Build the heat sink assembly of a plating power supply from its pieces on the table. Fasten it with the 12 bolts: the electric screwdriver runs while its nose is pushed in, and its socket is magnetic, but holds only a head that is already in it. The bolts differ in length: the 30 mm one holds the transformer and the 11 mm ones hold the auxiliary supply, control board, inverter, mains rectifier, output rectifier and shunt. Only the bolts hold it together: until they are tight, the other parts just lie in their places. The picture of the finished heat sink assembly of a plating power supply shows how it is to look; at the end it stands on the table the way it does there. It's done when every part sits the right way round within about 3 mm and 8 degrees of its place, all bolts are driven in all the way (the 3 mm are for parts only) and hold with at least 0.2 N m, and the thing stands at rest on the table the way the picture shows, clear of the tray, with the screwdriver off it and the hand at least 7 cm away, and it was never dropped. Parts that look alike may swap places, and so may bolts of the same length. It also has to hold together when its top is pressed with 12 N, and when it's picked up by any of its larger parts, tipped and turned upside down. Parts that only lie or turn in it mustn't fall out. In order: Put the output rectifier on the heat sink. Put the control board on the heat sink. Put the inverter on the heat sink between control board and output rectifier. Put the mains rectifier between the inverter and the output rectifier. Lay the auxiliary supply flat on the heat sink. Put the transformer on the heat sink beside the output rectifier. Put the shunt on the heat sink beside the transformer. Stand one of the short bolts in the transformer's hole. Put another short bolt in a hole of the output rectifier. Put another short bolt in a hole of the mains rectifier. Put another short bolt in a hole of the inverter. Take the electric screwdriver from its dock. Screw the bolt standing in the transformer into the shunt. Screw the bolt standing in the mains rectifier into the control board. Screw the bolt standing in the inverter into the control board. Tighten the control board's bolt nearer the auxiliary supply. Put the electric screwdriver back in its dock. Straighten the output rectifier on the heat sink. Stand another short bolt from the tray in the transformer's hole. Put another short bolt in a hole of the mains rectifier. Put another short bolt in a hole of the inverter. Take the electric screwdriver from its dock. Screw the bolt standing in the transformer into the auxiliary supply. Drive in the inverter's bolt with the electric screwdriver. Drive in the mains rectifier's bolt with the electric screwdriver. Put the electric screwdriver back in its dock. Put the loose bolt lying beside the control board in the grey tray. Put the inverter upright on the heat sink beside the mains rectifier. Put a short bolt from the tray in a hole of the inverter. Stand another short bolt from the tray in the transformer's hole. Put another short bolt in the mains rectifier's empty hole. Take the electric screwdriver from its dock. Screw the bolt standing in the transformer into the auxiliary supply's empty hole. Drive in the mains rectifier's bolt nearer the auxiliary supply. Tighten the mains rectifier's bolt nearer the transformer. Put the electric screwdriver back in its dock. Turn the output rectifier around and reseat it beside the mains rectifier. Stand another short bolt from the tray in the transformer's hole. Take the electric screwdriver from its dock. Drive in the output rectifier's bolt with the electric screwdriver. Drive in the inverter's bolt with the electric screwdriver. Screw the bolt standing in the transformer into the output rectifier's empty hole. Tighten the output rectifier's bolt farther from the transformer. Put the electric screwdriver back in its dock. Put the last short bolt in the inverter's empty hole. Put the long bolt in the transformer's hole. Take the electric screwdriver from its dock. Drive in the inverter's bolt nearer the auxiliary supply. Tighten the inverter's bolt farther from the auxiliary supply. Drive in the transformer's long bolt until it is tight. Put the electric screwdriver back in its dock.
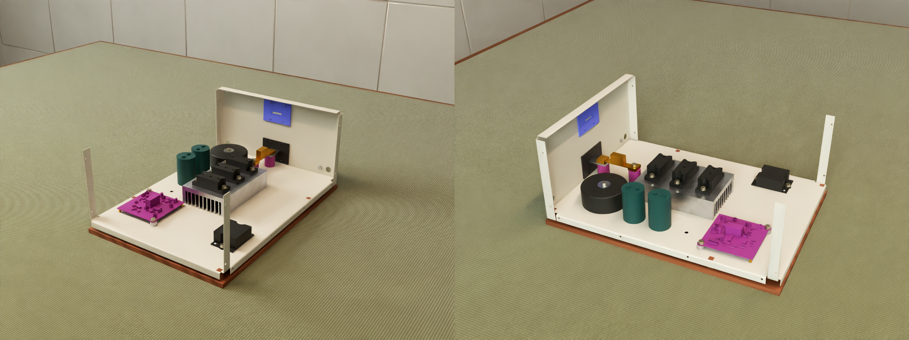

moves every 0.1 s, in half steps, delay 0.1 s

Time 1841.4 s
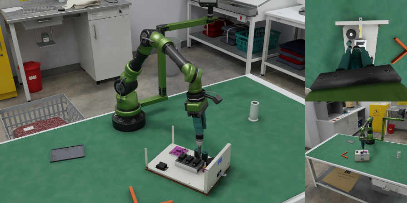C527 R541677535513599494457500410030e495605605

hold
hold
hold
hold
